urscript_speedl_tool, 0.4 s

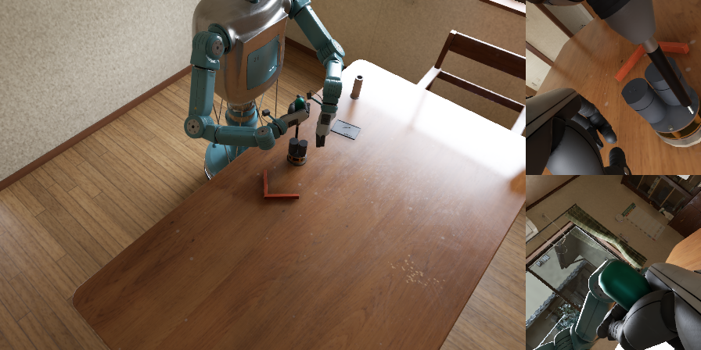R 153 1017 1165, 19 -15 97, 98 -5 -20, 0, tips 12 51 119, 20 36 118, 6 40 75. L 234 1186 1085, 0 100 0, 20 0 98, 1, tips 18 -35 106, 18 -59 108, 7 -43 74. Base. Camera 2031, 1 79 61, 100 -1 0

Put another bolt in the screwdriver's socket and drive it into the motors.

speedl(in_tool([-0.019, -0.001, -0.002, 0.00, 0.00, 0.00]), a=5) # right
rq_move(255) # right
set_thumb([0.000, 0.000, 0.000]) # right
set_index([0.000, 0.000, 0.000]) # right
set_middle([0.000, 0.000, 0.000]) # right
speedl(in_tool([0.000, 0.000, 0.000, 0.00, 0.00, 0.00]), a=5) # left
rq_move(251) # left
set_thumb([0.000, 0.000, 0.000]) # left
set_index([0.000, 0.000, 0.000]) # left
set_middle([0.000, 0.000, 0.000]) # left
set_base([0.000, 0.000, 0.000])
